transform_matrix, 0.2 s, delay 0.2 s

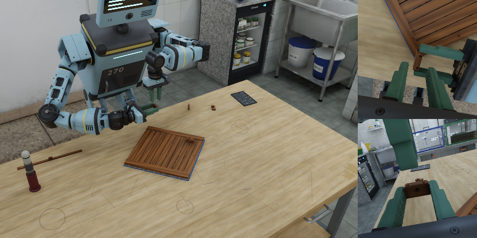R 444 -11 169, 0 100 0, 100 0 0, 36. L 444 0 220, 0 0 -100, 0 -100 0, 28. Base. Camera 1732 -776 1143, -67 48 -57, 57 82 3
right matrix: 0.004 1.000 0.002 0.444 -0.004 -0.002 1.000 -0.011 1.000 -0.004 0.003 0.169; gripper: 0.036
left matrix: 1.000 0.003 -0.001 0.444 0.003 -1.000 -0.001 0.000 -0.001 0.001 -1.000 0.220; gripper: 0.028
base: 0.000 0.000 0.000

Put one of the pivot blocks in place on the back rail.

right matrix: 0.004 1.000 0.002 0.444 -0.004 -0.002 1.000 -0.011 1.000 -0.004 0.004 0.169; gripper: 0.000
left matrix: 1.000 0.003 -0.001 0.444 0.003 -1.000 -0.001 0.000 -0.001 0.001 -1.000 0.201
